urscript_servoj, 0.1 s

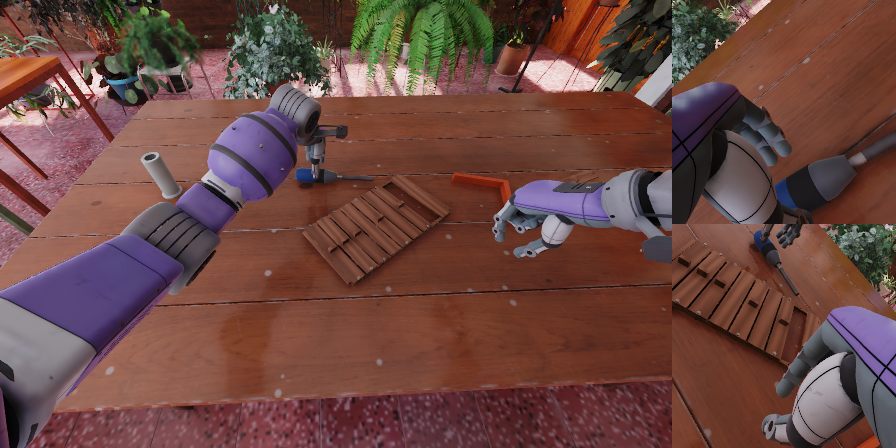R joints 72 61 -36 120 75 -70 0, 483 -197 133, 0 0 -100, 71 71 0, 9, tips 15 30 124, 15 64 125, 7 44 74, -10 40 66. L joints 82 17 -32 68 18 -74 30, 702 184 51, 0 0 -100, -99 -15 0, 50, tips 15 -14 124, 21 -79 125, 4 -79 125, -12 -80 122. Torso joints 356. Base. Head 13 50. Camera 182 17 471, 63 14 -77, 22 -97 0
servoj([1.2513, 1.0711, -0.6197, 2.0875, 1.3023, -1.2245, 0.0012]) # right
rq_move(231) # right
set_thumb([0.015, 0.030, 0.124]) # right
set_index([0.015, 0.064, 0.125]) # right
set_middle([0.007, 0.044, 0.074]) # right
set_ring([-0.010, 0.040, 0.066]) # right
servoj([1.4303, 0.3049, -0.5527, 1.1864, 0.3205, -1.2978, 0.5224]) # left
rq_move(122) # left
set_thumb([0.015, -0.014, 0.124]) # left
set_index([0.021, -0.079, 0.125]) # left
set_middle([0.004, -0.079, 0.125]) # left
set_ring([-0.012, -0.080, 0.122]) # left
set_torso([0.356])
set_base([0.000, 0.000, 0.0000])
set_head([0.2253, 0.8740])

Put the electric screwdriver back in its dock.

rq_move(232) # right
set_index([0.015, 0.063, 0.125]) # right
set_ring([-0.010, 0.041, 0.066]) # right
servoj([1.4150, 0.3100, -0.5526, 1.1918, 0.3209, -1.2826, 0.5184]) # left
set_thumb([0.015, -0.014, 0.125]) # left
set_index([0.021, -0.080, 0.126]) # left
set_base([0.000, 0.000, -0.0001])
set_head([0.2226, 0.8740])
